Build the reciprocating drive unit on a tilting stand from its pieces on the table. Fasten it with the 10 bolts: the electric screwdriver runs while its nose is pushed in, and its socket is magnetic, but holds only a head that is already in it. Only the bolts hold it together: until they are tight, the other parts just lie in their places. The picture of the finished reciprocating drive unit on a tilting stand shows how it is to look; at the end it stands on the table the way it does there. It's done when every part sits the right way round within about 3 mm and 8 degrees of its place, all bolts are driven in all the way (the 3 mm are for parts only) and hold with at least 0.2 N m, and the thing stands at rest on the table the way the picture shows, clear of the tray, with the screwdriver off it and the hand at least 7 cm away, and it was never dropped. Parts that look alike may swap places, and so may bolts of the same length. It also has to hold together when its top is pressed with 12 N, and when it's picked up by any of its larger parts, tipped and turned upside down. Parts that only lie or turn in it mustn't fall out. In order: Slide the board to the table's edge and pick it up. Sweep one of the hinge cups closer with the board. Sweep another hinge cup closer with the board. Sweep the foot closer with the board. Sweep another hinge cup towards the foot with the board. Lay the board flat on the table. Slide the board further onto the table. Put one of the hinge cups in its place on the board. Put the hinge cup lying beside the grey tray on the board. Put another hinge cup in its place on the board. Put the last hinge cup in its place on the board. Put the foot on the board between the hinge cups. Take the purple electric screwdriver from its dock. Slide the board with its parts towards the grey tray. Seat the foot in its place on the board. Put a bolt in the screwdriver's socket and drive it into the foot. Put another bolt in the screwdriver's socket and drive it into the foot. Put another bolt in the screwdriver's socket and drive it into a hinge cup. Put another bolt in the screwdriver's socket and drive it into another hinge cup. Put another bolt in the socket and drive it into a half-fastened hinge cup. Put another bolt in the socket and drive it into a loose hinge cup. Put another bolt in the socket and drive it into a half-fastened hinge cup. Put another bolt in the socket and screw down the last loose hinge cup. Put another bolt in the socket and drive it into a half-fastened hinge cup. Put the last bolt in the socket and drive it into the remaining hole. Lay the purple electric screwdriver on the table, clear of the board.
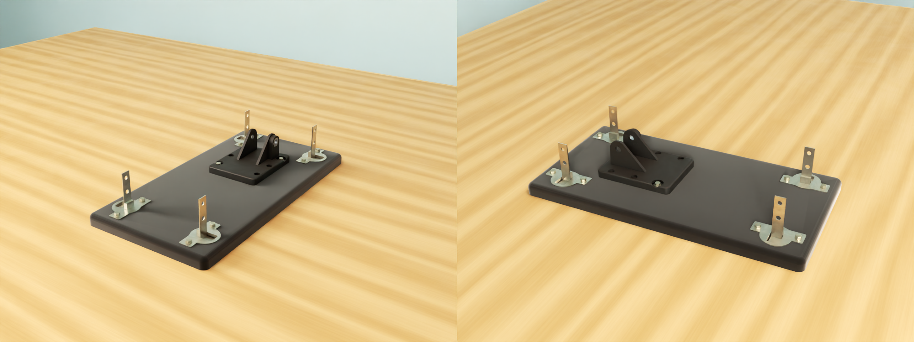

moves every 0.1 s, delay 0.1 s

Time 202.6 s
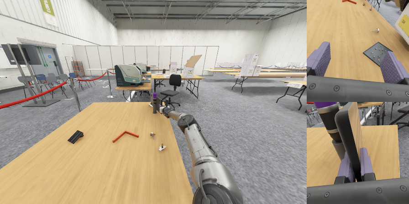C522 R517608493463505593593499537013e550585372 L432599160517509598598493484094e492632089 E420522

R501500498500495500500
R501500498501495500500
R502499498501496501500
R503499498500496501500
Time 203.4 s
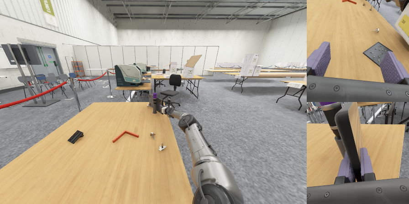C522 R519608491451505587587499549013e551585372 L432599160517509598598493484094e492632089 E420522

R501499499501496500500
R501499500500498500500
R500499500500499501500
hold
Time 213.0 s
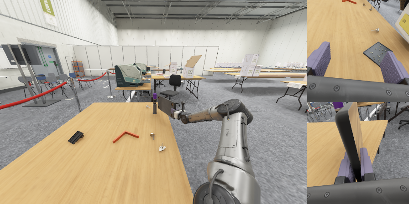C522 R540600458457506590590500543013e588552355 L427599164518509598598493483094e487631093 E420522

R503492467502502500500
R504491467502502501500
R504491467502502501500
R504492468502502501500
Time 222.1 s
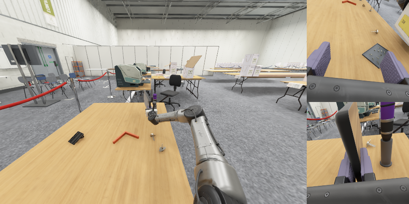C522 R487595469477491597597500523013e553565374 L427595164518509598598493483094e487627093 E420522

R500469501e500471500 L500471501e501470501
R500470501e500472501 L500472500e501470502
R499473501e500475501 L499475500e502473503
R499479500 L499480501e502478504
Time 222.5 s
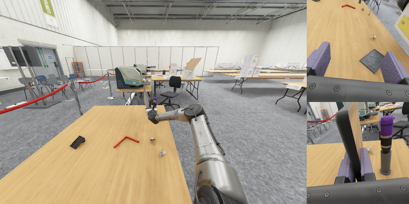C522 R490601465475491596597500525013e557570370 L435601159517510598598493484094e494633087 E420522

R500487500 L500488501e503486504
R500495501e502498501
hold
hold
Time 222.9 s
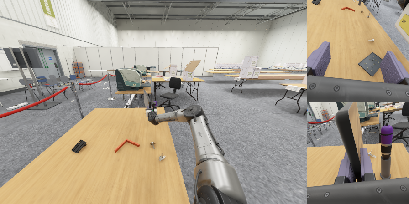C522 R490599467476490597597500524013e557569373 L433600162517509598598493484094e494632091 E420522

hold
hold
hold
B507501500
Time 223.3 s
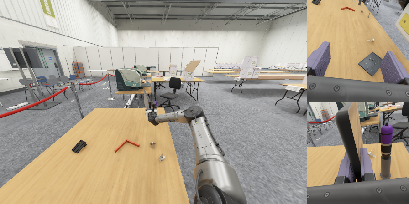C522 R490600467476491597597500524013e557571373 L433600162517509598598493484094e494632091 E420522

B519504500
B534507500
B547509501
B554510501
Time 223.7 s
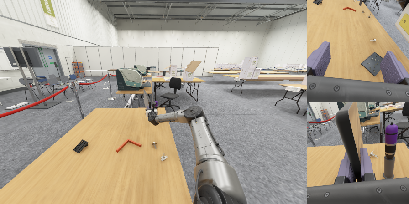C521 R486602468477491597597499523013e552573373 L427603163518509598598492483094e486635092 E420522

B556511501
B553510500
B544508500
B531506501
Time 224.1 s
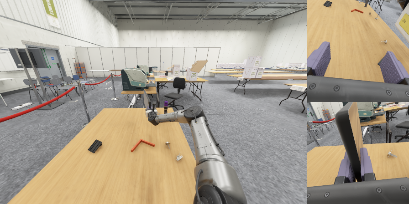C522 R480605464475491596597500525013e546576371 L426605158516509598599493485094e486637088 E420522

B516503501
hold
hold
hold
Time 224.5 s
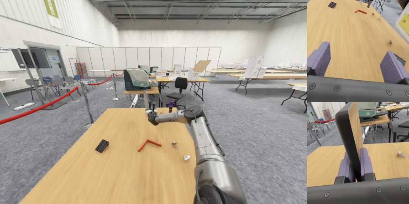C522 R487602469476491597597500524013e554573375 L429603164517509598598493483094e490635093 E420522

hold
hold
hold
hold
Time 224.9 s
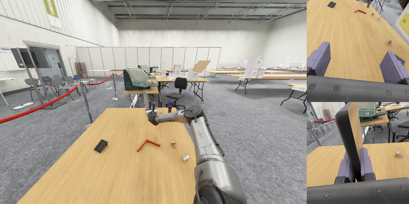C522 R486602469476491597597500524013e553573375 L428603164517509598598493483094e489635093 E420522

hold
hold
hold
R500499501
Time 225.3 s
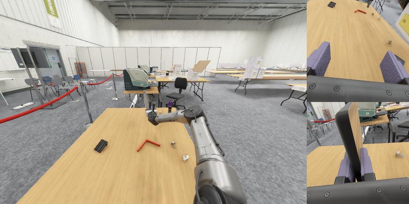C522 R486602469476491597597500524013e553573375 L428603164517509598598493483094e489635093 E420522

hold
hold
hold
hold
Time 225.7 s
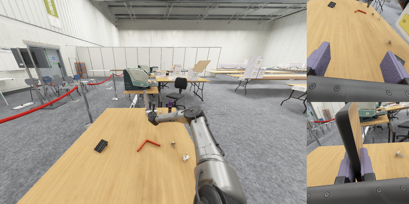C522 R486602469476491597597500524013e553573375 L429603164517509598598493483094e489635093 E420522

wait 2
R502499501
R506501503502501500500
R512504506501502500500
R517507509501503501500
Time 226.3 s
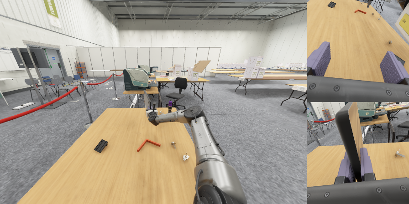C522 R488603470477491597597499523013e554573375 L429603164517509598598493483094e489635093 E420522

R521508511501504501500
R523509511501504500500
R525509512501505500500
R524510512501505500500
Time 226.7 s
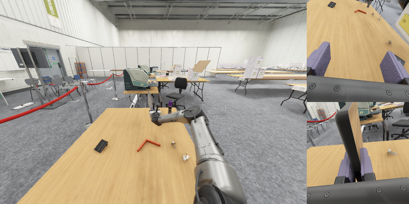C522 R498608475482492598598500518013e554573375 L428603164517509598598493483094e489635093 E420522

R524511511501504500500
R524510510501504500500
R525509511501505500500
R525509511501505501500
